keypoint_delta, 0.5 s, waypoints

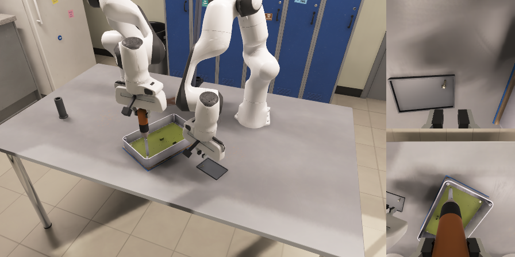R -200 616 934, 0 100 0, -93 0 37, 36. L 31 803 913, -8 99 7, -72 -11 68, 17. Camera 880, 0 59 81, 100 1 0

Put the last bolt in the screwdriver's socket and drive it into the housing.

R500498501467500512534500485 L486523501525506489509498476
